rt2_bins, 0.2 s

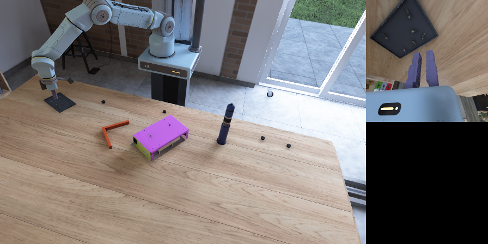R 588 -373 86, 1 -2 -100, 70 71 -1, 11. Base. Camera 1325 427 825, -71 -14 -69, -26 96 7

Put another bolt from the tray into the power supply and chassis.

0 126 110 120 115 114 130 216 128 128 128
